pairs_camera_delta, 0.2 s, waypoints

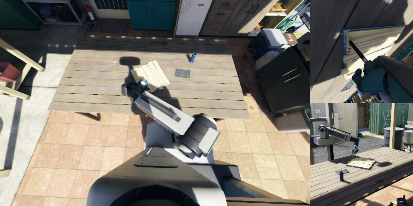R -32 -138 871, 96 -1 27, -24 -50 83, 0, tips 37 65 102, 19 31 74, 5 29 74, -9 26 68, -19 28 64. Base. Camera 884, 0 -36 -93

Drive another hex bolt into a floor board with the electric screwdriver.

position x=+4 y=-2 z=+3 rotation rx=-1.4 ry=+0.5 rz=+1.2 thumb thumb_x=-3 thumb_y=+7 thumb_z=-4 index index_x=+0 index_y=-2 index_z=-3 middle middle_x=+0 middle_y=+0 middle_z=+0 ring ring_x=+0 ring_y=+0 ring_z=-4 little little_x=+1 little_y=+0 little_z=+0 | base forward=+0 left=+0 turn_left=+0.0
